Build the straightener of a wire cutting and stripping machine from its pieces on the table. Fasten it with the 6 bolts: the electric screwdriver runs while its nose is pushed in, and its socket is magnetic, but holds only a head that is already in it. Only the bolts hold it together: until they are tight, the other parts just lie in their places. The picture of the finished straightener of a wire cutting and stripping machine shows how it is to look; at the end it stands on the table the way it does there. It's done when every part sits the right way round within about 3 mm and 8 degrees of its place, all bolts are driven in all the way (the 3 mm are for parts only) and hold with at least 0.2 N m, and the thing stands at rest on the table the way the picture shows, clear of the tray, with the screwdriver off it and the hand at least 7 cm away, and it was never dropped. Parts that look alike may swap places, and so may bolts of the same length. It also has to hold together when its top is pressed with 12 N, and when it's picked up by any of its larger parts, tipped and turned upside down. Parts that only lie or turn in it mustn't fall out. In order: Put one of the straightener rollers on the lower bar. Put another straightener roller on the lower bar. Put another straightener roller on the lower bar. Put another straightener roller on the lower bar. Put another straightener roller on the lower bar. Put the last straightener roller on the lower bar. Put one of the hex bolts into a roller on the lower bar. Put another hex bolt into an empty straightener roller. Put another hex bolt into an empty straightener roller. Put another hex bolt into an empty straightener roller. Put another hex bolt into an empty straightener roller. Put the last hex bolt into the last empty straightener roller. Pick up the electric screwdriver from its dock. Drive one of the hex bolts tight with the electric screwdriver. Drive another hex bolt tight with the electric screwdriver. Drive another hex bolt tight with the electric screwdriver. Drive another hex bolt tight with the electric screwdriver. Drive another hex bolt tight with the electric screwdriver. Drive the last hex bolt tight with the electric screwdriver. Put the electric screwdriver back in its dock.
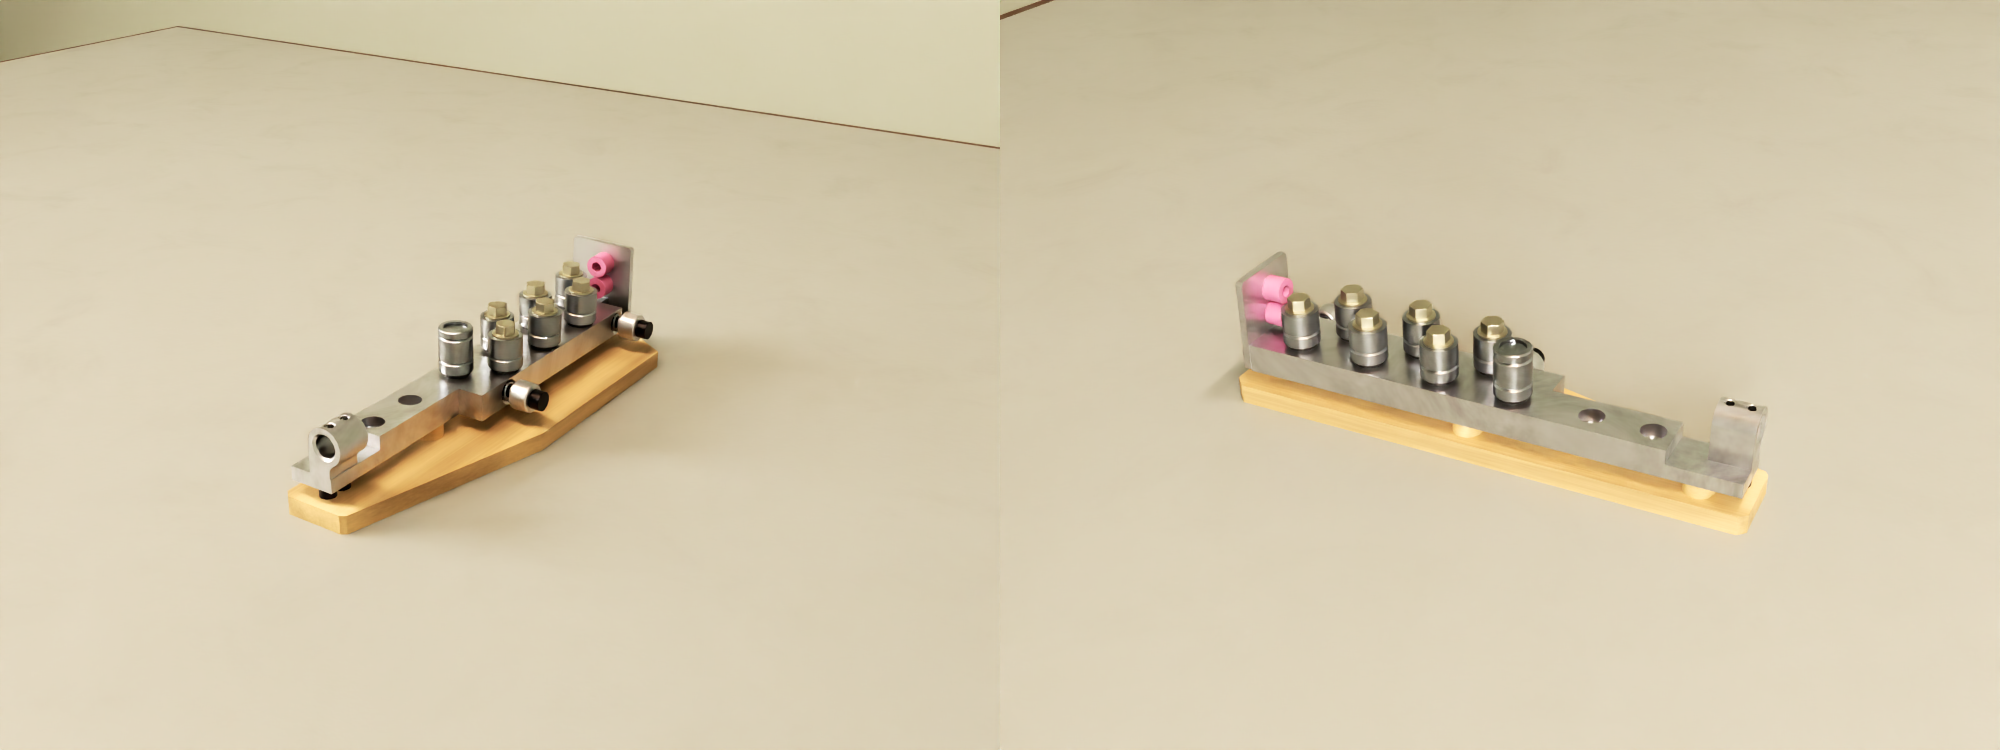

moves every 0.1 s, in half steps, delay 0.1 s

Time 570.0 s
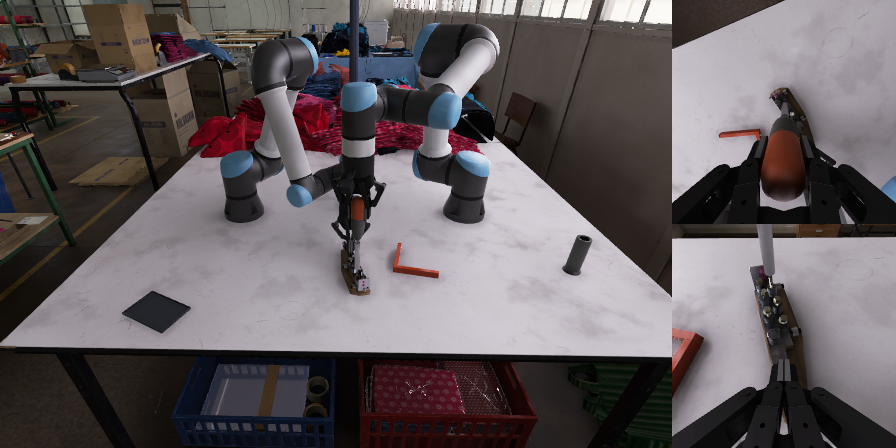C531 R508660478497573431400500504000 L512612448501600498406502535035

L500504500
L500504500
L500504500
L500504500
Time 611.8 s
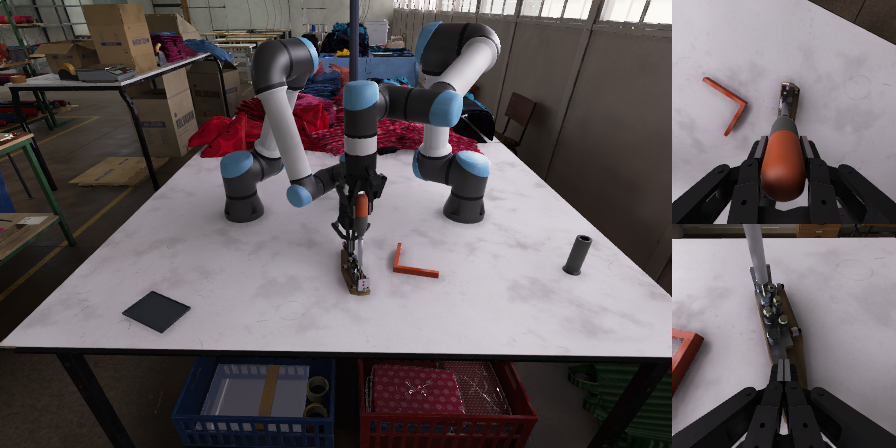C531 R508660478497573431400500504000 L513612451502600499406502465035

L501504502
L501504502
L501504502
L500504500
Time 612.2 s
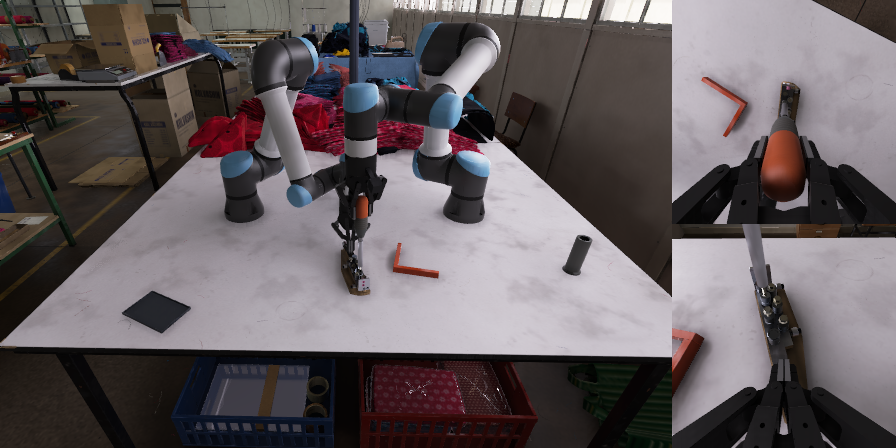C531 R508660478497573431400500504000 L513613451502600499406502465035

L500506500
hold
hold
L500498500
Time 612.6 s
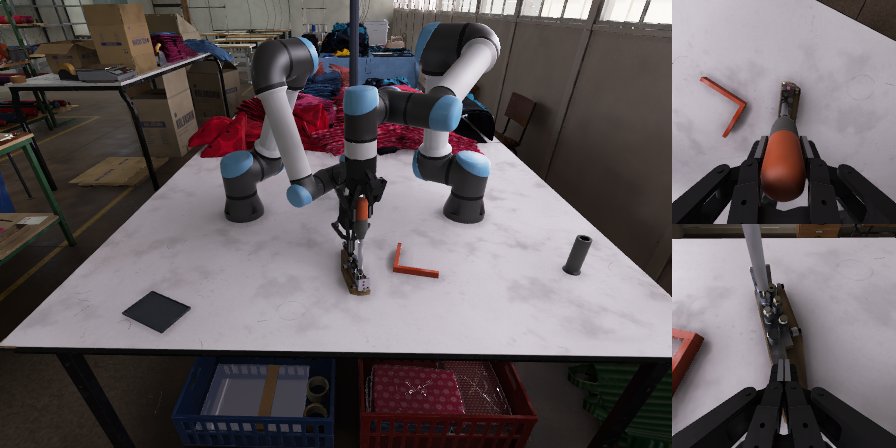C531 R508660478497573431400500504000 L513615451502600499406502465035

hold
hold
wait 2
L501498502
hold
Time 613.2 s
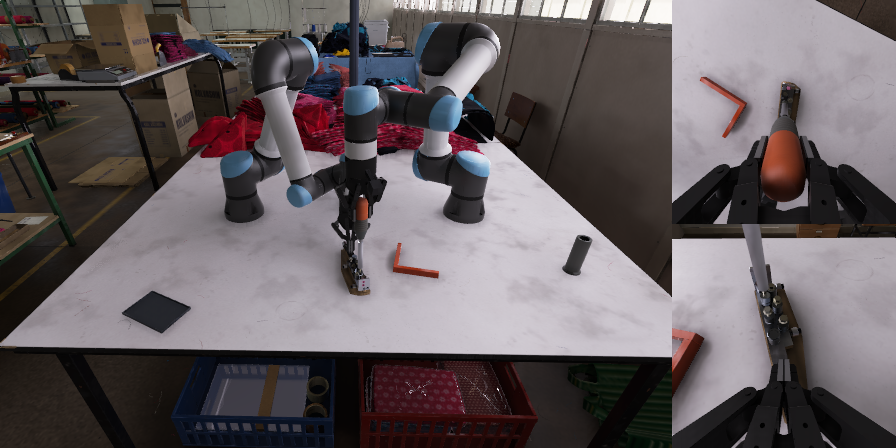C531 R508660478497573431400500504000 L513615451502600499406502465035

L501498502
L501498502
L502498504
hold
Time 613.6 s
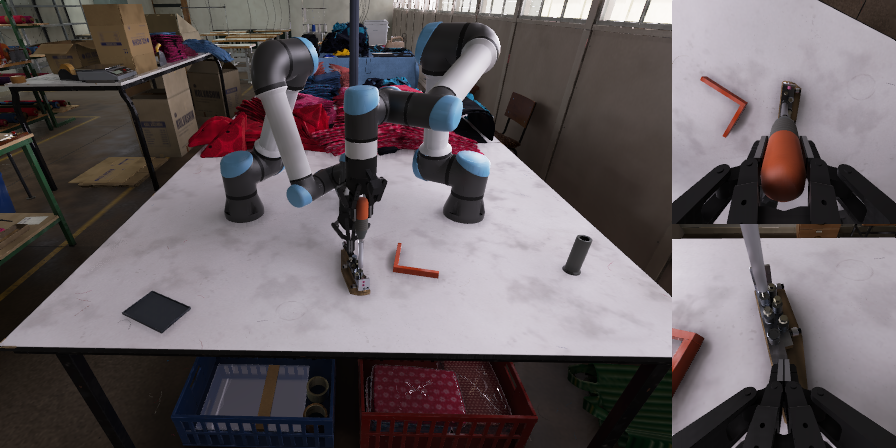C531 R508660478497573431400500504000 L514615452502600499406502465035

L501498502
L501500502
hold
L498502501
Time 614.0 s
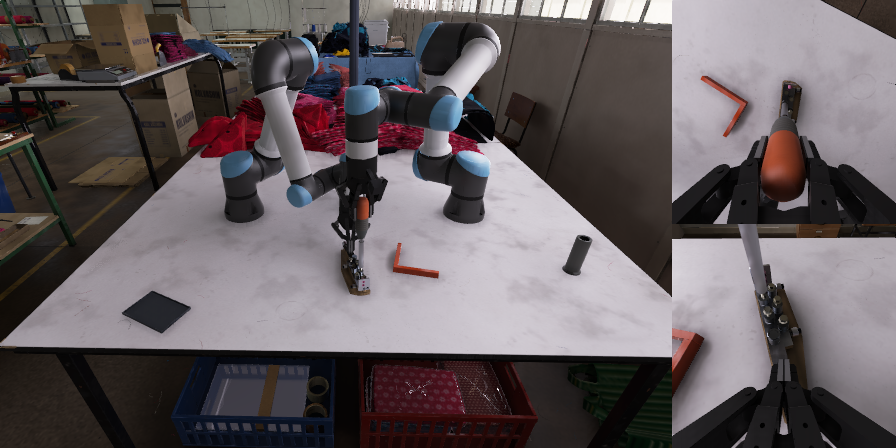C531 R508660478497573431400500504000 L514615452502600499406502465035

L500502500
L500504500
L500502500
L500502500
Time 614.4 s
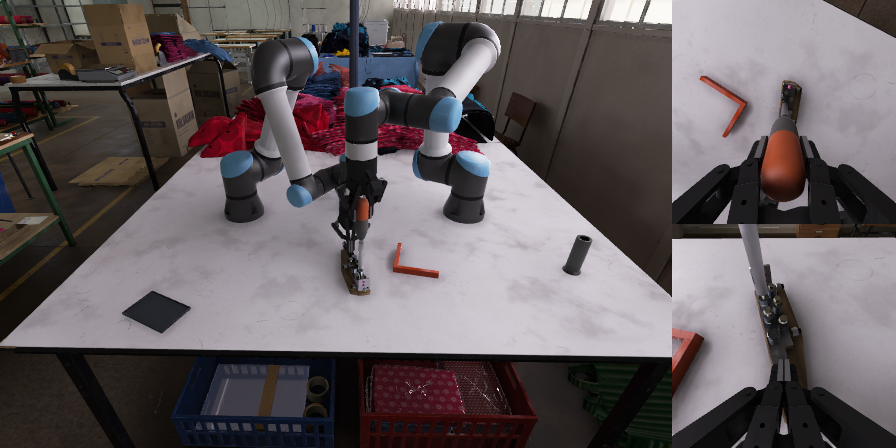C531 R508660478497573431400500504000 L514616452502600499406502465035

L500502500
L500504500
L500504500
L500506500
L500498500
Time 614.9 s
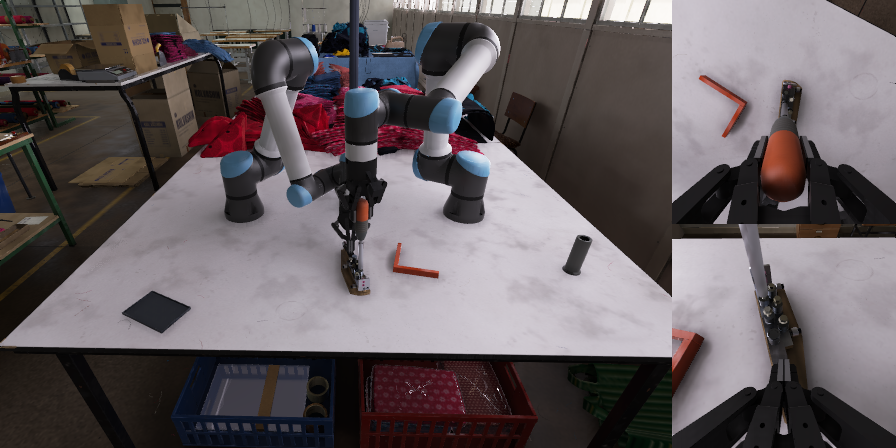C531 R508660478497573431400500504000 L514616453502600499406502465035

hold
hold
hold
hold
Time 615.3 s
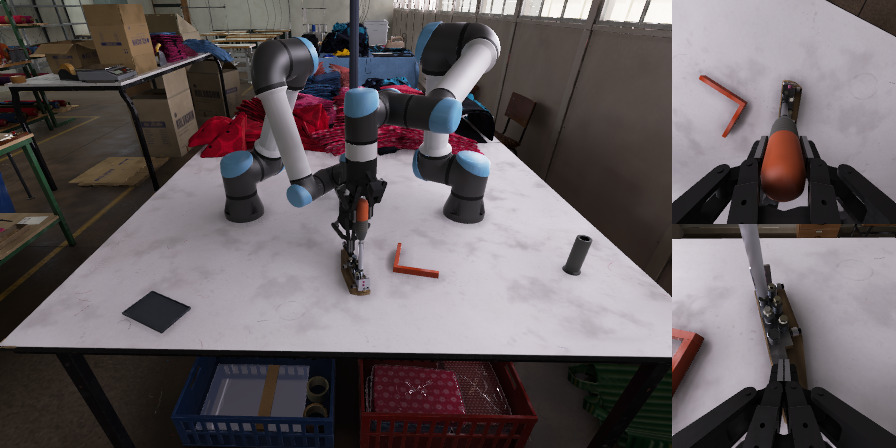C531 R508660478497573431400500504000 L514616453502600499406502465035

hold
hold
L500502500
L501508497
L501514497
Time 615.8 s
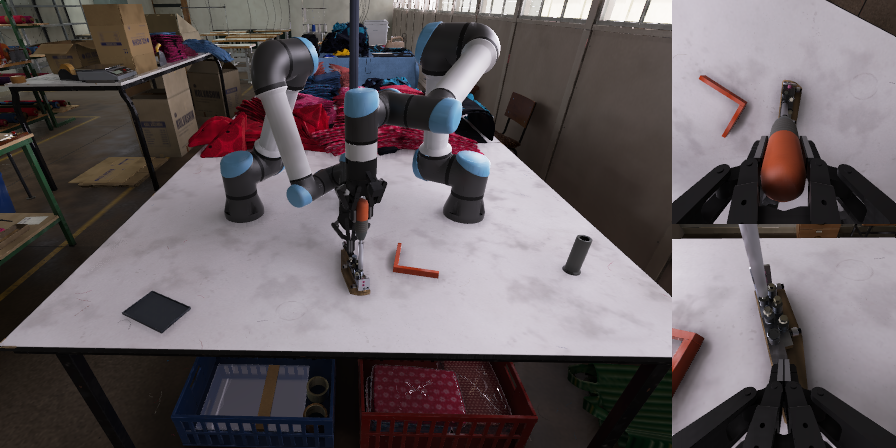C531 R508660478497573431400500504000 L514616453502600499406502465035

hold
hold
L500508500
L500510500
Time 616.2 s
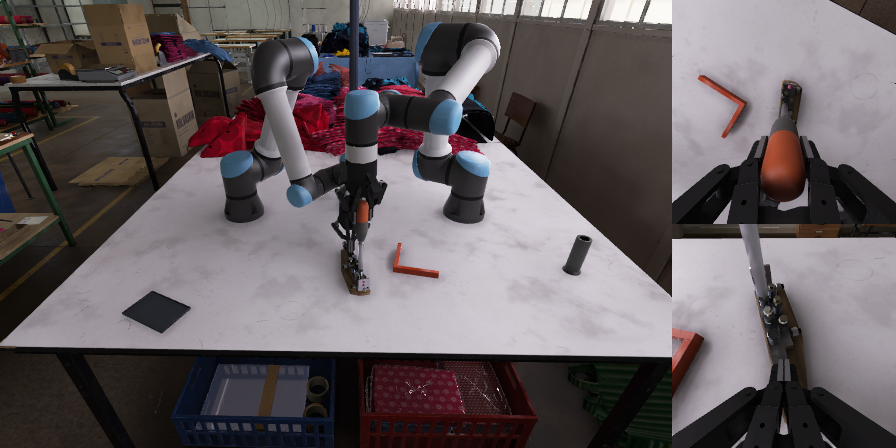C531 R508660478497573431400500504000 L514617452502600500406502465035

hold
L501510502
hold
L500510500
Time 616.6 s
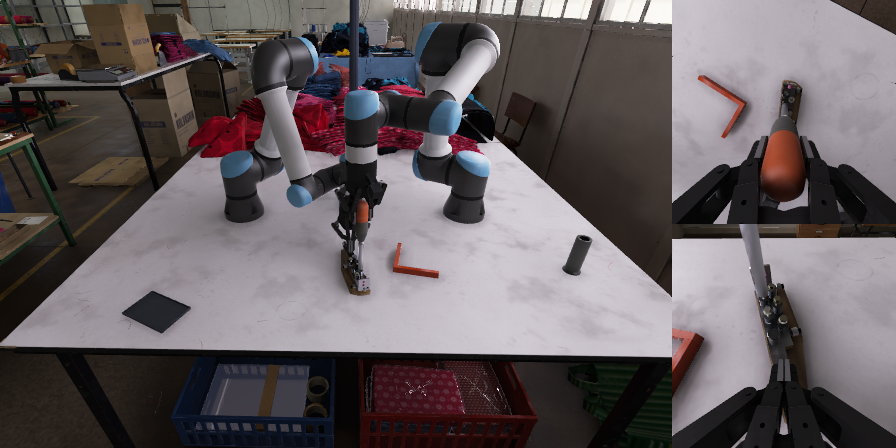C531 R508660478497573431400500504000 L514617452502600499406502465035

hold
L502512499
hold
L500510500
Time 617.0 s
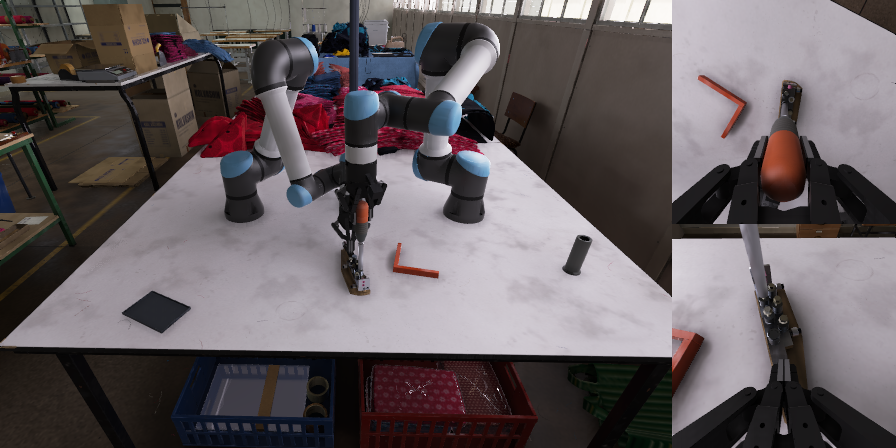C531 R508660478497573431400500504000 L514617452502600499406502465035

L500510500
hold
hold
L500510500
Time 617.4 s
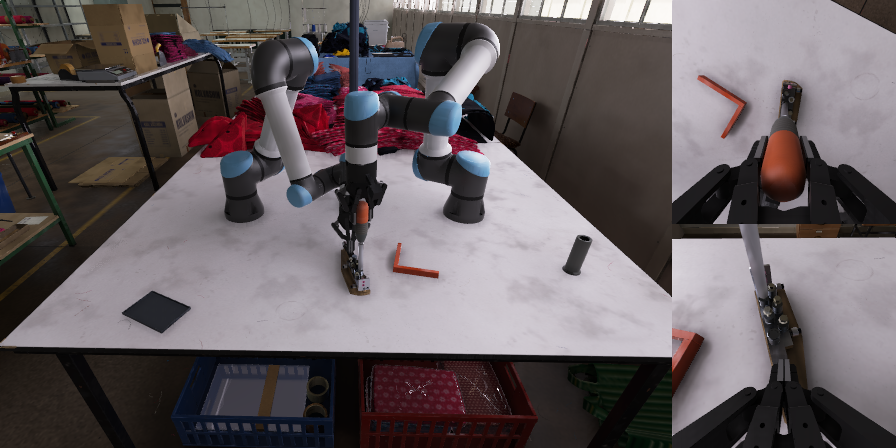C531 R508660478497573431400500504000 L514618452502600499406502465035

L500512500
hold
hold
hold
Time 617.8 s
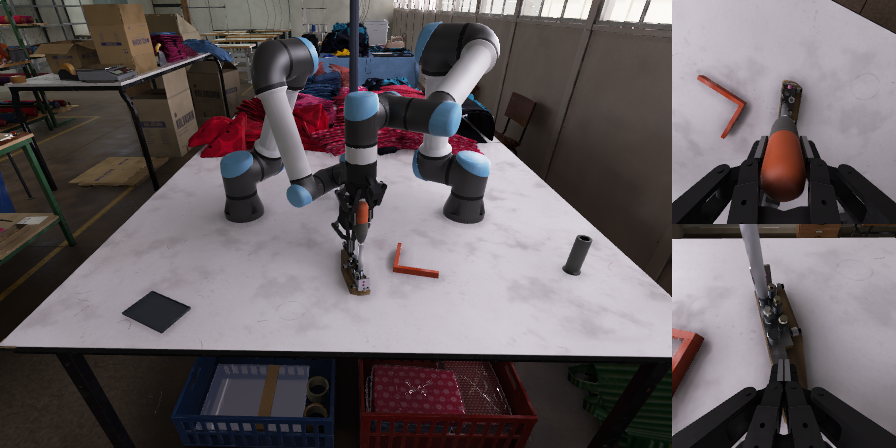C531 R508660478497573431400500504000 L514618452502600499406502465035

hold
hold
hold
L502512499
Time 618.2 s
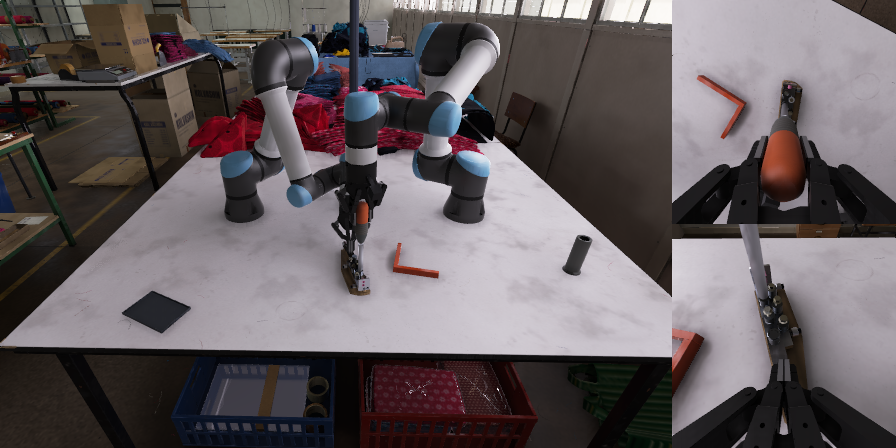C531 R508660478497573431400500504000 L514618452502600499406502465035

hold
hold
L500510500
hold
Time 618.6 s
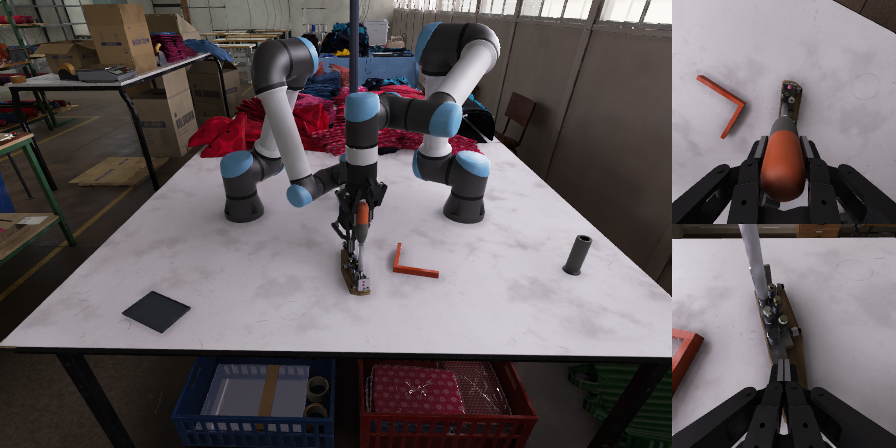C531 R508660478497573431400500504000 L514618452502600499406502465035

L500510500
hold
L500510500
hold
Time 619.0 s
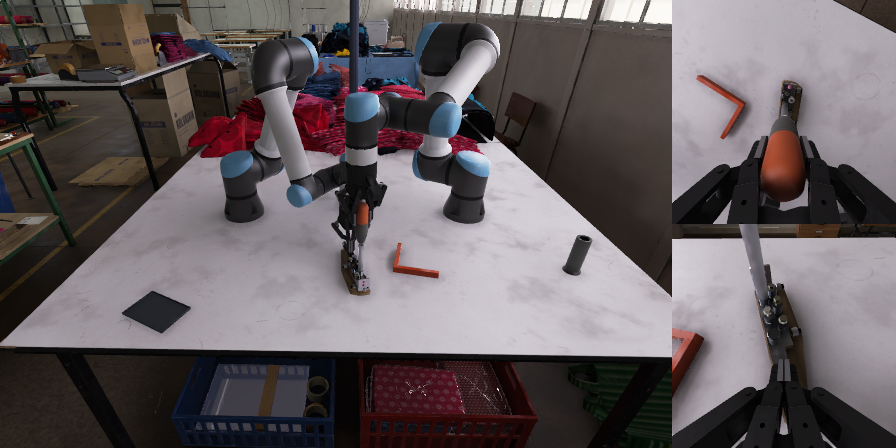C531 R508660478497573431400500504000 L514618452502600499406502465035

L500510500
hold
L500510500
hold
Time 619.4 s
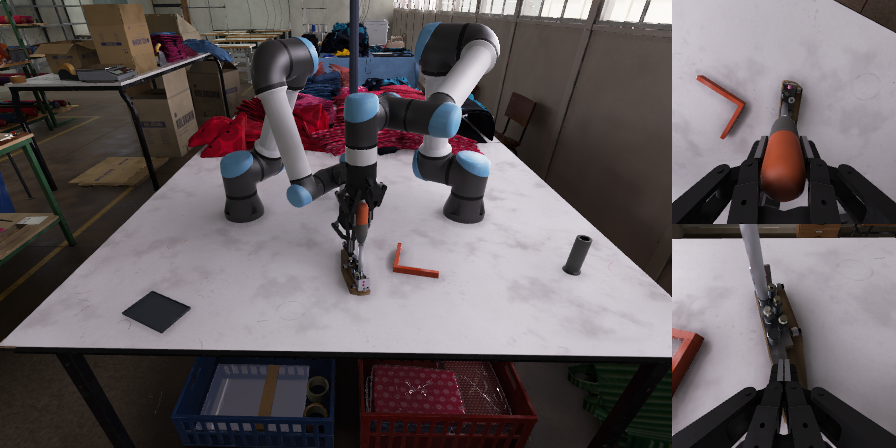C531 R508660478497573431400500504000 L514619452502600499406502465035

L502510499
hold
hold
L500510500
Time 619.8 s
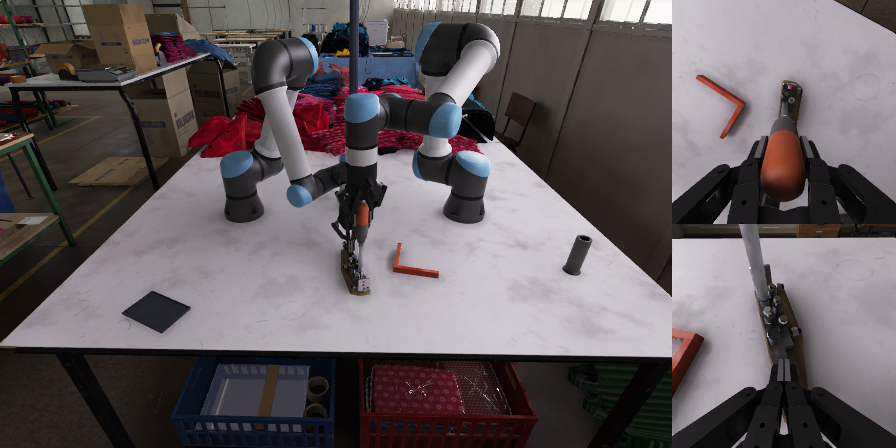C531 R508660478497573431400500504000 L514619452502600499407502464035

hold
hold
hold
hold
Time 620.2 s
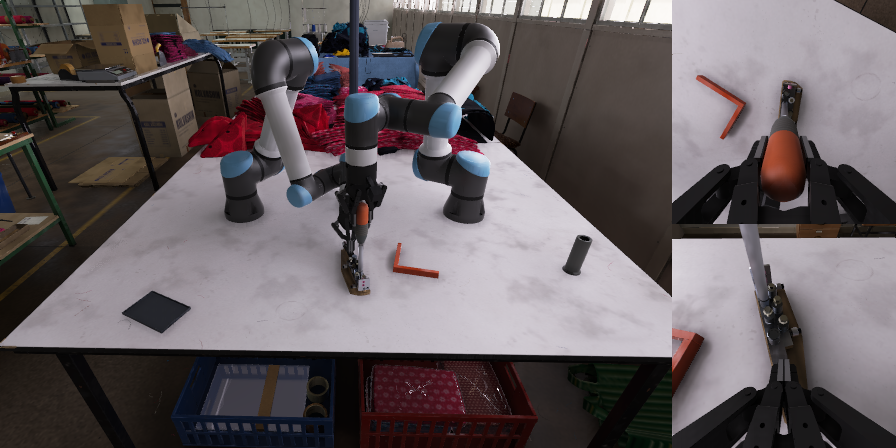C531 R508660478497573431400500504000 L514619452502600499406502465035

hold
hold
hold
hold
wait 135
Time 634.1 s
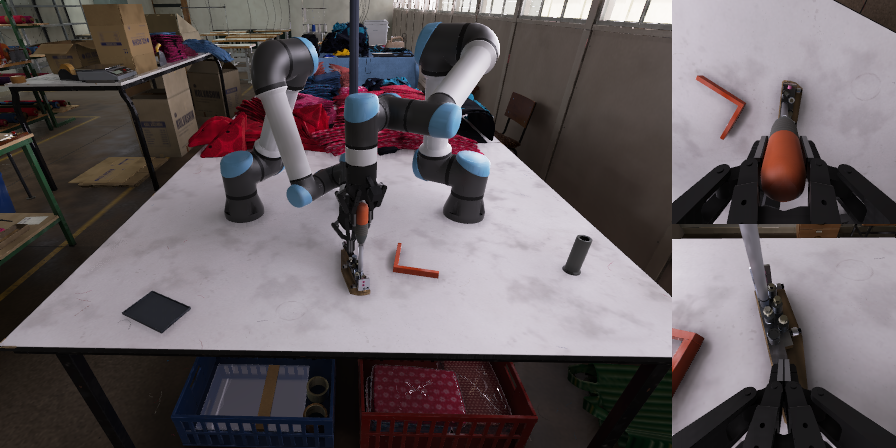C531 R508660478497573431400500504000 L514619452502600499406502465035

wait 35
L500502500
L500492500500500500500
L502482499
L500478500
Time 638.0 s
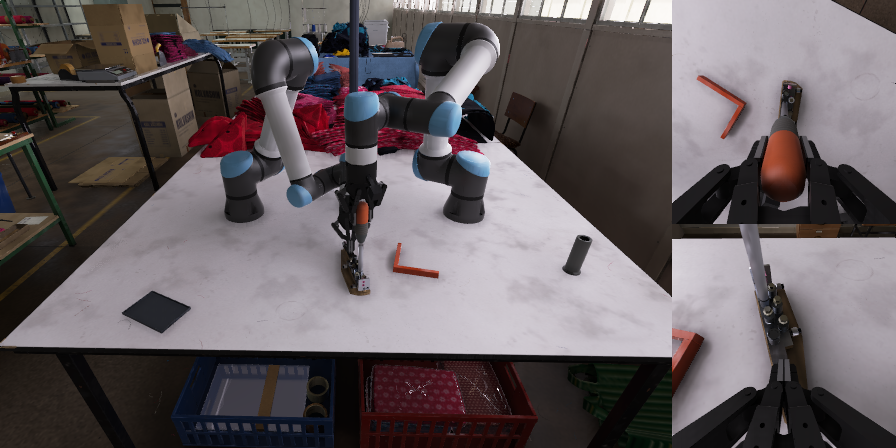C531 R508660478497573431400500504000 L514618452502600499406502465035

L493474504500506500500
L485484510499514498500
L482494512500516500500
L482498512500516500500
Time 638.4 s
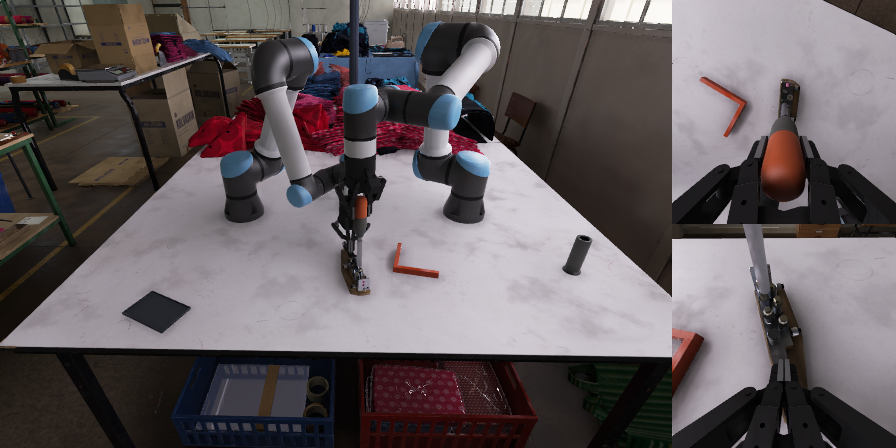C531 R508660478497573431400500504000 L512614454502600499404502472035

L485498510500512500500
L489496506500506500500
hold
hold
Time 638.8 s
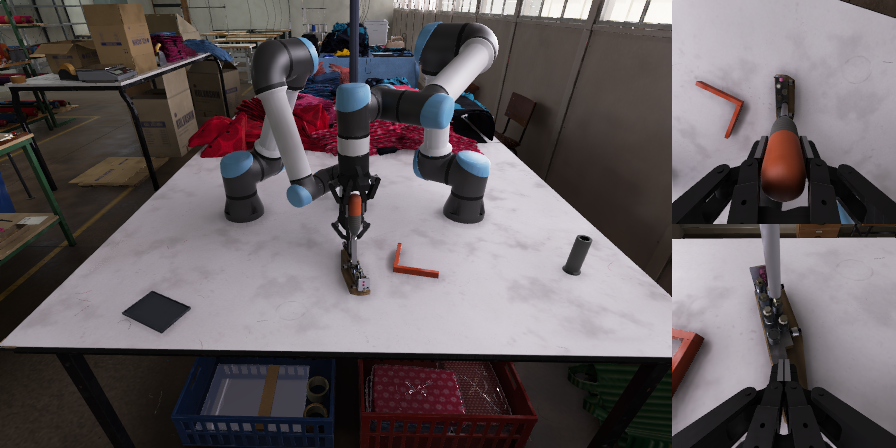C531 R508660478497573431400500504000 L509614455502600499402502478035

hold
L500498500
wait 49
L500500500
L500502500
L498504501
hold
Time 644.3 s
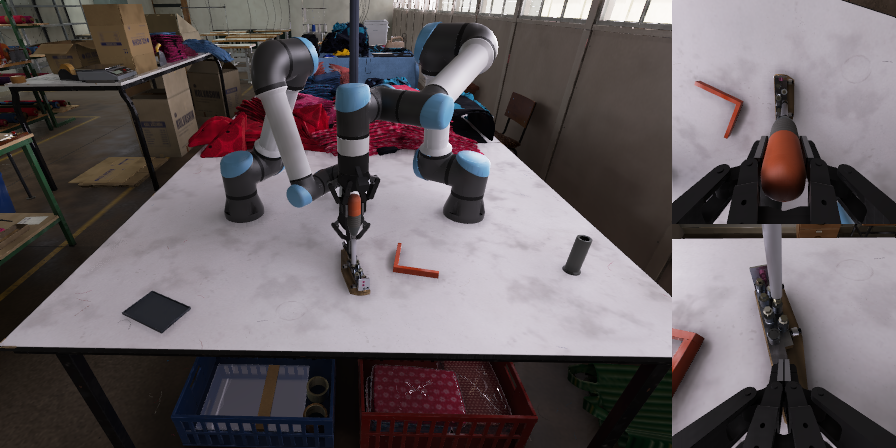C531 R508660478497573431400500504000 L509614455502600499402502478035

L500502500
hold
L500500500
L500500500
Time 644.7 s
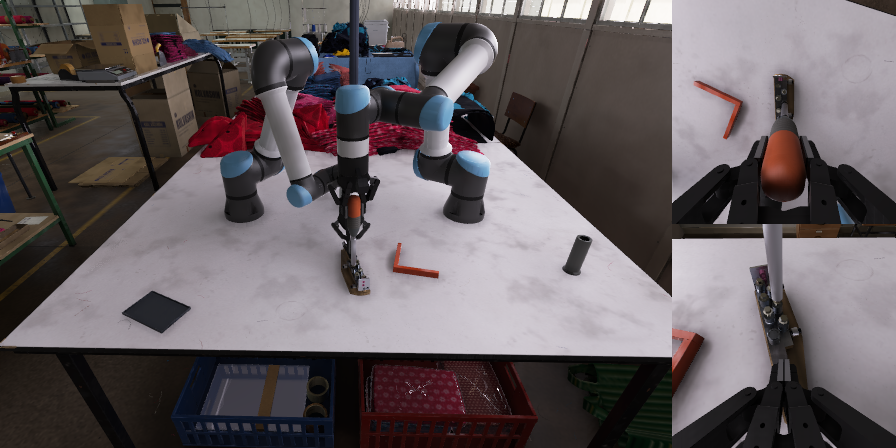C531 R508660478497573431400500504000 L509615455502600499402502478035

hold
L500500500
L500500500
hold
L500500500
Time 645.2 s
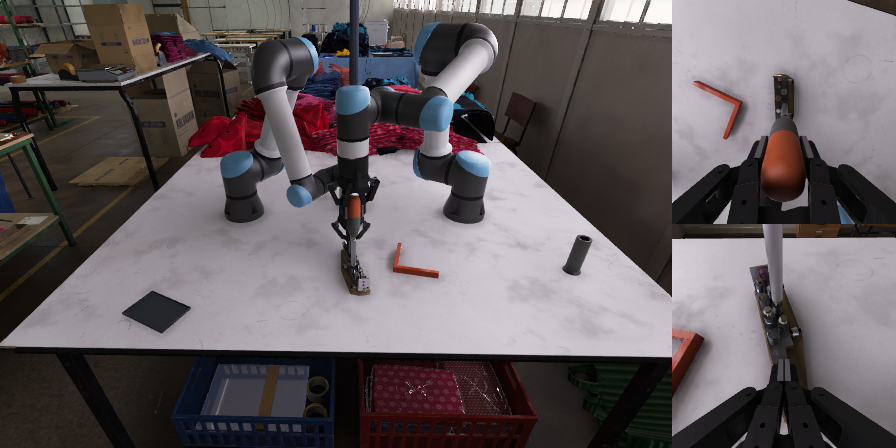C531 R508660478497573431400500504000 L509615455502600499402502478035

L500502500
hold
hold
hold
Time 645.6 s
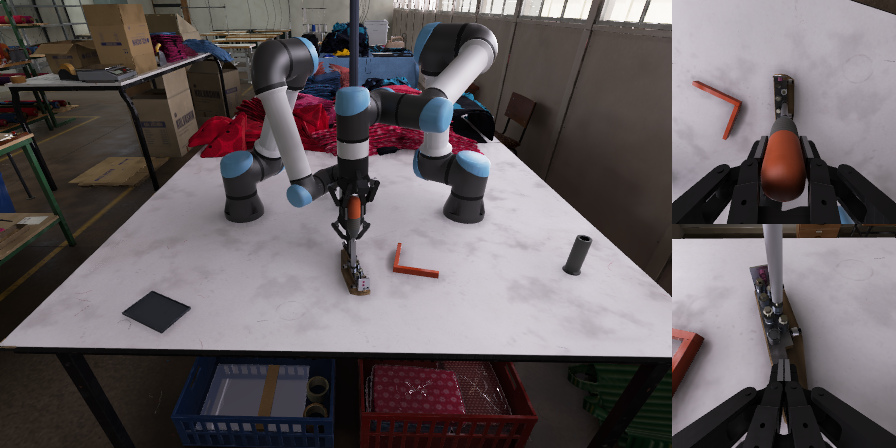C531 R508660478497573431400500504000 L509616455502600499402502478035

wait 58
L502498499
hold
hold
hold
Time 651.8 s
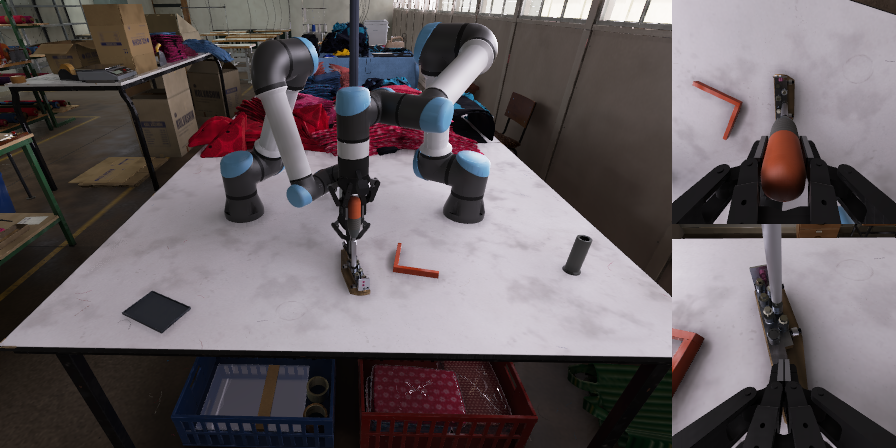C531 R508660478497573431400500504000 L509616455502600499402502478035

hold
hold
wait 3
L502504499
L503508501
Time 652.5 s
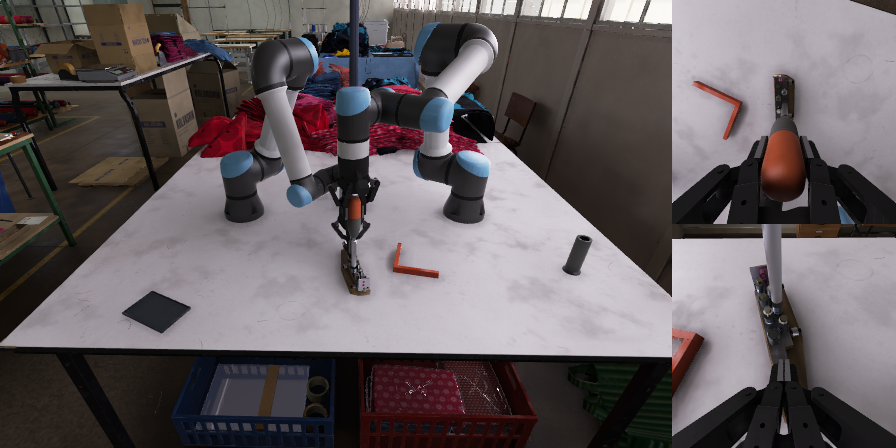C531 R508660478497573431400500504000 L509616455502600499402502478035

L503512501
L500514500
L500510500
hold
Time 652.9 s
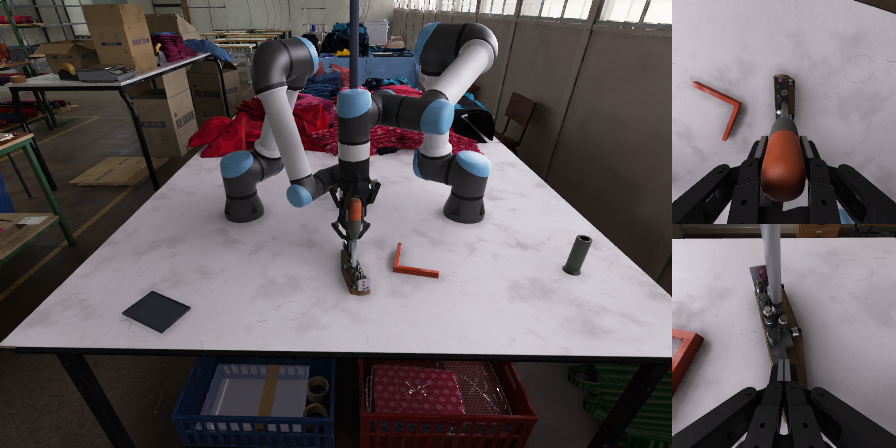C531 R508660478497573431400500504000 L509617455502600499402502478035

L501510502
hold
L500510500
L500510500
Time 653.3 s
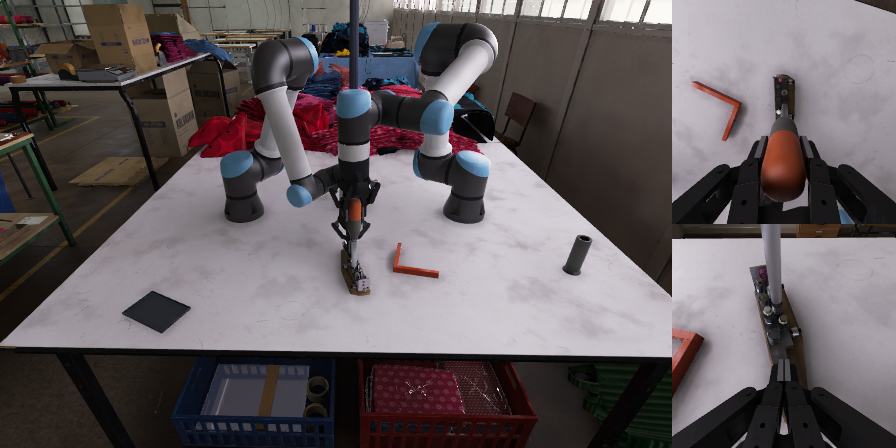C531 R508660478497573431400500504000 L509617455502600499402501478035

L500512500
hold
hold
hold
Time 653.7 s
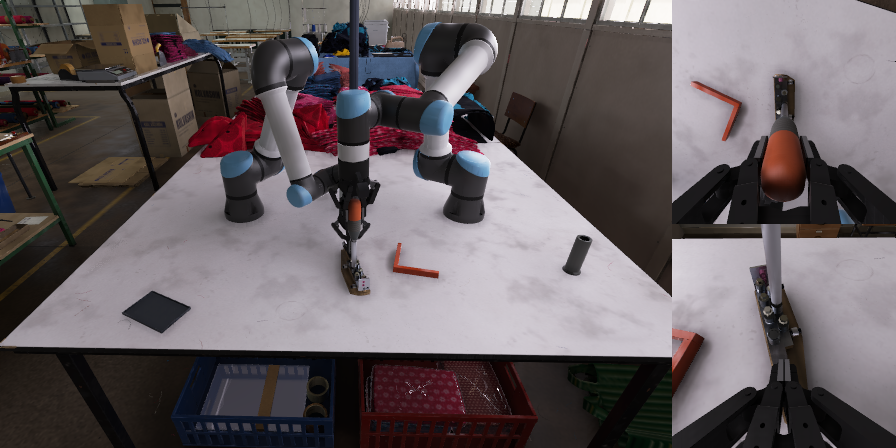C531 R508660478497573431400500504000 L509617455502600499402502478035

hold
L502512499
hold
hold
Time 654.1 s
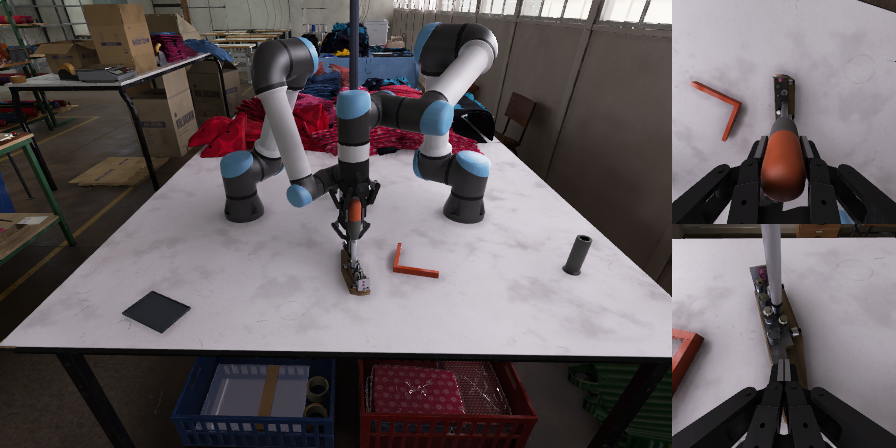C531 R508660478497573431400500504000 L509618455502600499402502478035

L501512502
hold
hold
hold
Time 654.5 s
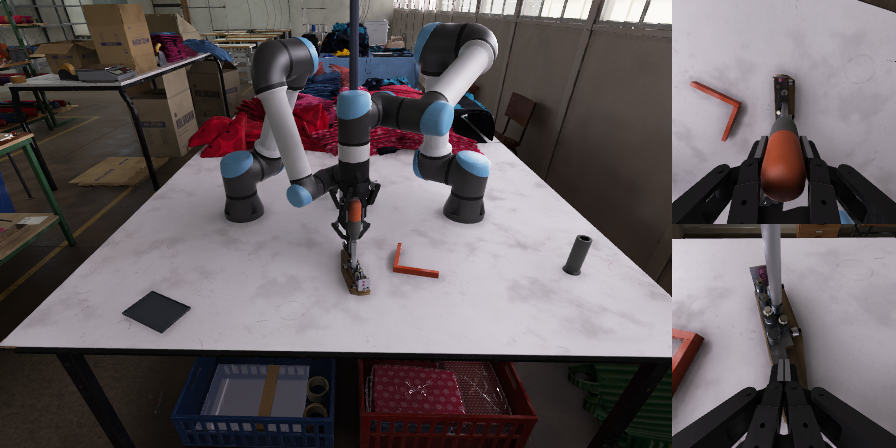C531 R508660478497573431400500504000 L509618455502600499402501478035

L500512500
hold
hold
hold
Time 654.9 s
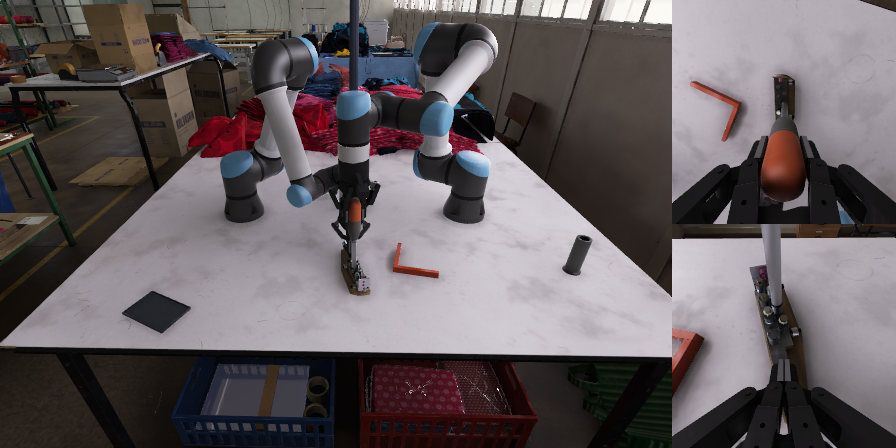C531 R508660478497573431400500504000 L509618455502600499402502478035

L501512502
hold
hold
L502512499
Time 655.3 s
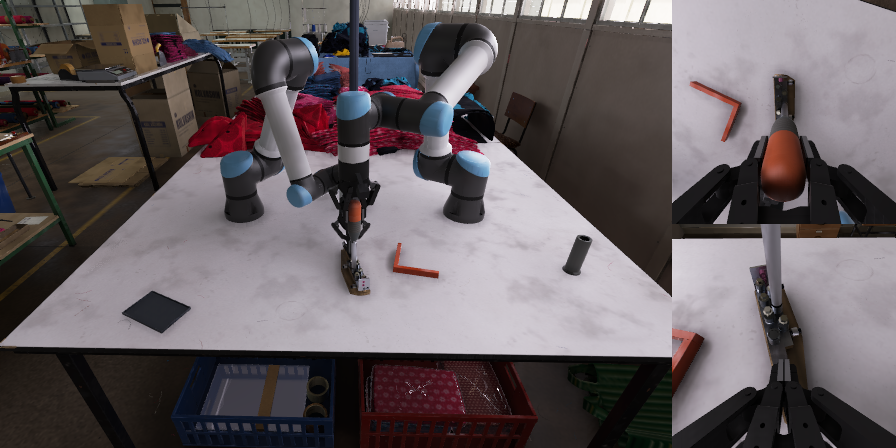C531 R508660478497573431400500504000 L509618455502600499402502478035

hold
hold
L501512502
hold
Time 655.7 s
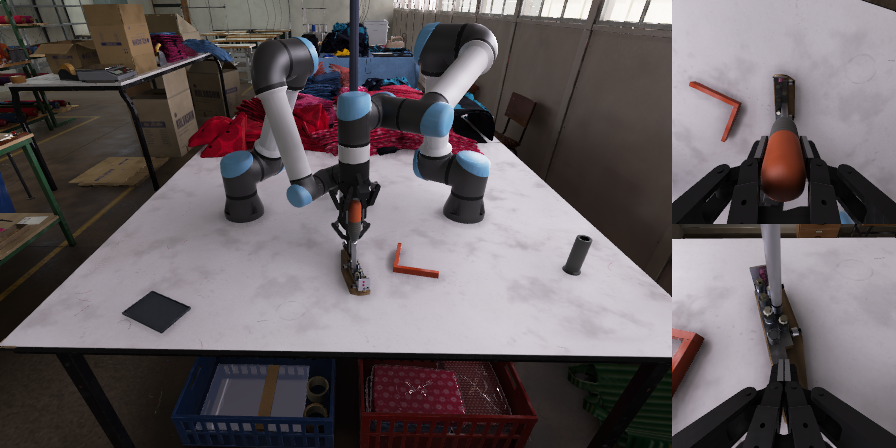C531 R508660478497573431400500504000 L509618455502600499402501478035

hold
hold
L500512500
hold
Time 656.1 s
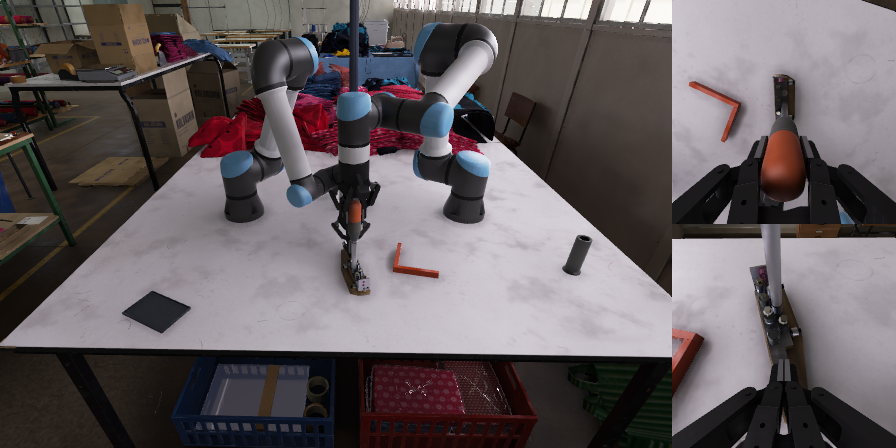C531 R508660478497573431400500504000 L509619455502600499402502478035

hold
L501512502
hold
hold
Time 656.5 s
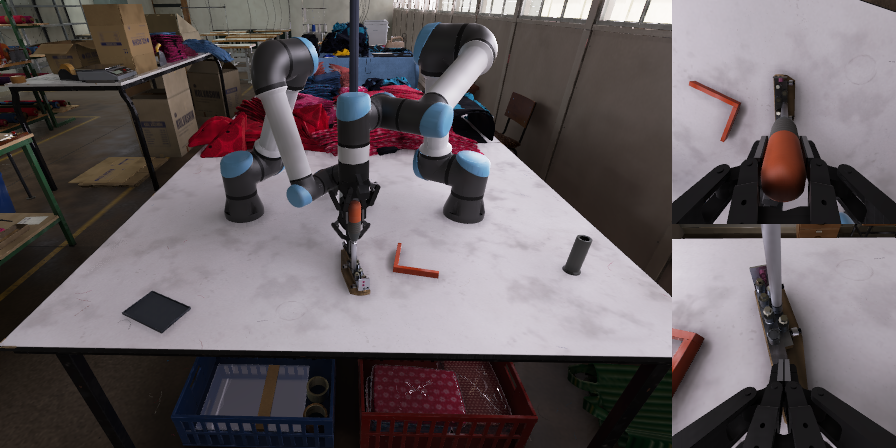C531 R508660478497573431400500504000 L509619455502600499402502478035

hold
hold
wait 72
L503508501
L503500501
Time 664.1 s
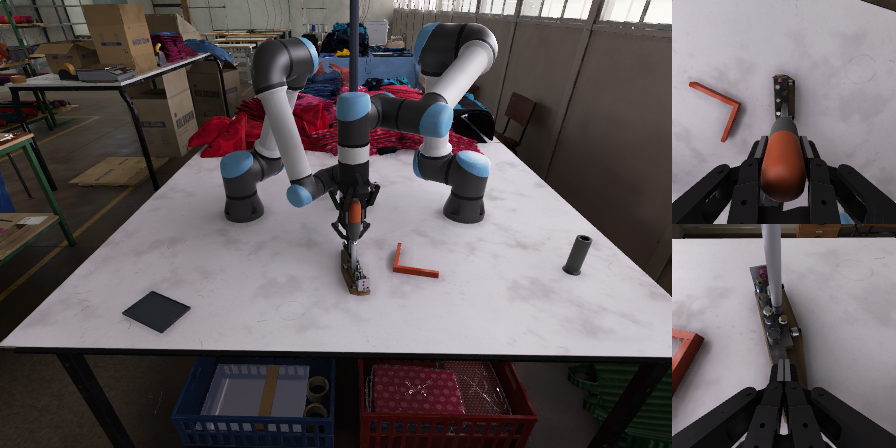C531 R508660478497573431400500504000 L509619455502600499402502478035

L501490502
L501484502
L500478504
R500510500 L505476509502504499500
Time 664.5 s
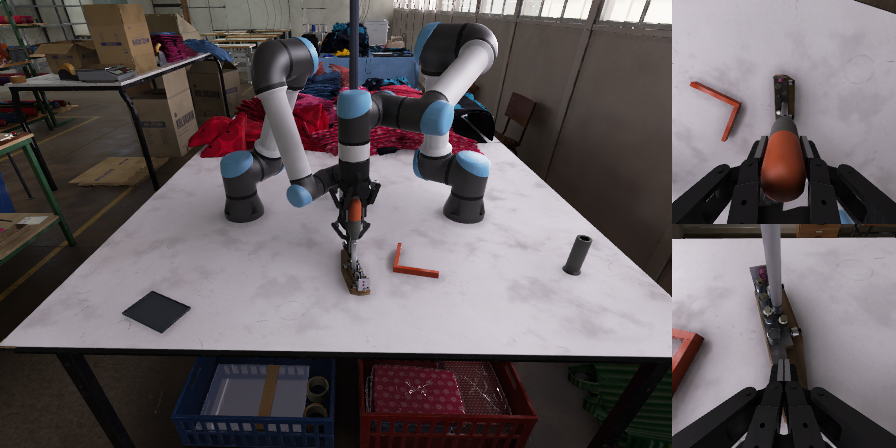C531 R508660478497573431400500504000 L510617455502600498402501478035

L508484514500508500500
L509494518500510500500
L509498518500510500500
L507500512
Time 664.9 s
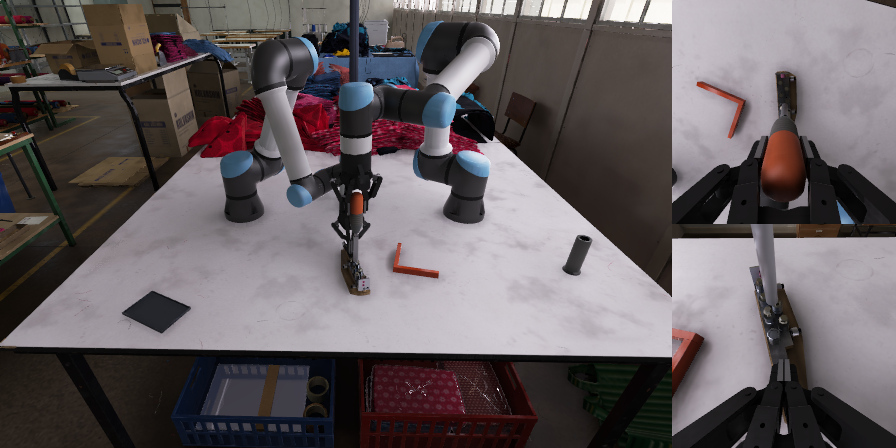C531 R508660478497573431400500504000 L511614459502600499401502484035

L504498507500502500500
hold
hold
hold
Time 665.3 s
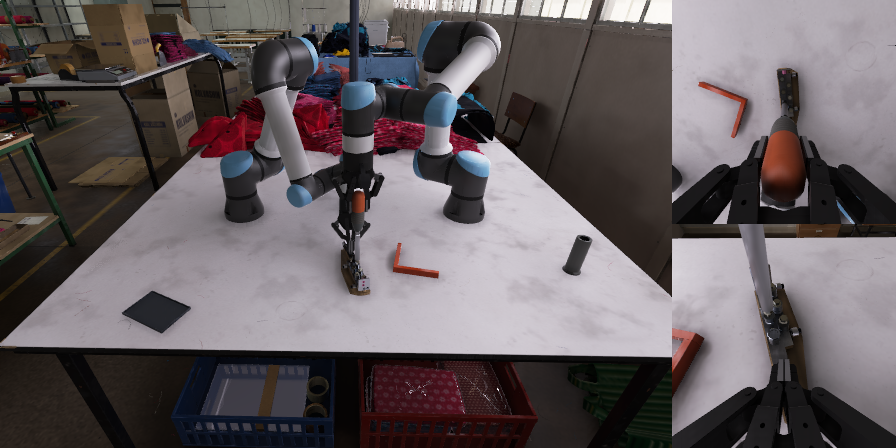C531 R508660478497573431400500504000 L512614460502600499401502486035

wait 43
L500500500500496500500
L500500500500492500500
L500500500500494500500
L500500500
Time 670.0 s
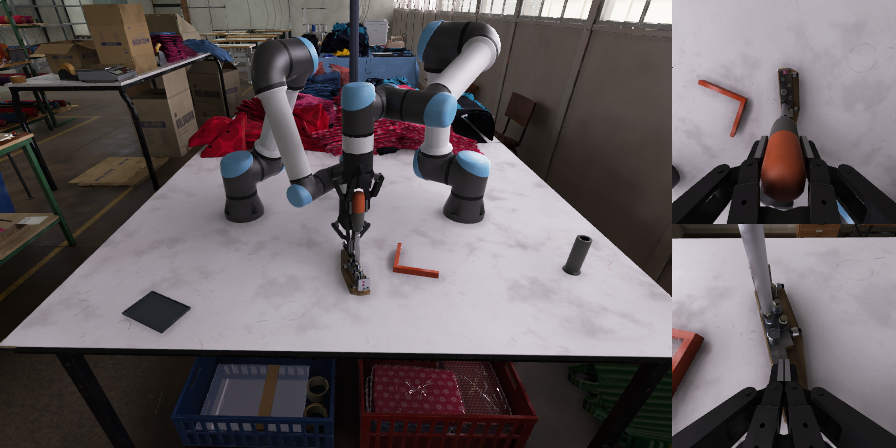C531 R508660478497573431400500504000 L512614460502600499401502483035

L500502500
hold
L500500500
L500500500
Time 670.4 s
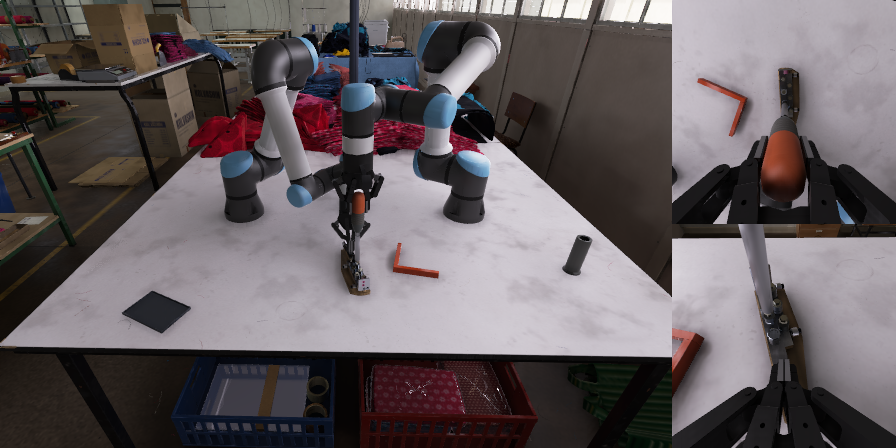C531 R508660478497573431400500504000 L512615460502600499402502482035

hold
L500502500
hold
L500498500
